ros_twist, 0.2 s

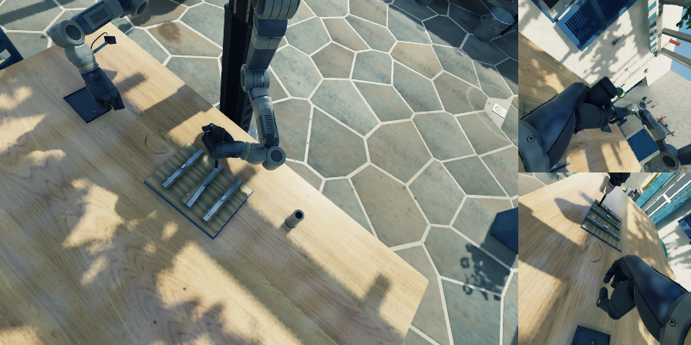R 432 -116 94, 0 0 -100, 14 99 0, 2, tips 18 35 107, 19 59 108, 6 44 74, -10 40 66, -21 39 60. L 338 216 218, -9 -99 7, -99 8 -13, 0, tips 36 -62 103, 20 -35 71, 5 -33 71, -9 -29 67, -21 -28 66. Base. Camera 662 555 907, -42 -15 -89, -63 76 17

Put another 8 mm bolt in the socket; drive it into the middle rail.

right_twist: {linear: {x: 0.000, y: 0.000, z: 0.000}, angular: {x: 0.00, y: 0.00, z: 0.00}}
right_gripper: {position: 0.001}
right_thumb: {thumb_x: 0.000, thumb_y: 0.000, thumb_z: 0.000}
right_index: {index_x: 0.000, index_y: 0.000, index_z: 0.000}
right_middle: {middle_x: 0.000, middle_y: 0.000, middle_z: 0.000}
right_ring: {ring_x: 0.000, ring_y: 0.000, ring_z: 0.000}
right_little: {little_x: 0.000, little_y: 0.000, little_z: 0.000}
left_twist: {linear: {x: 0.105, y: 0.023, z: 0.023}, angular: {x: 0.00, y: 0.00, z: 0.00}}
left_gripper: {position: 0.000}
left_thumb: {thumb_x: 0.000, thumb_y: 0.000, thumb_z: 0.000}
left_index: {index_x: 0.000, index_y: 0.000, index_z: 0.000}
left_middle: {middle_x: 0.000, middle_y: 0.000, middle_z: 0.000}
left_ring: {ring_x: 0.000, ring_y: 0.000, ring_z: 0.000}
left_little: {little_x: 0.000, little_y: 0.000, little_z: 0.000}
cmd_vel: {linear: {x: 0.000, y: 0.000}, angular: {z: 0.00}}
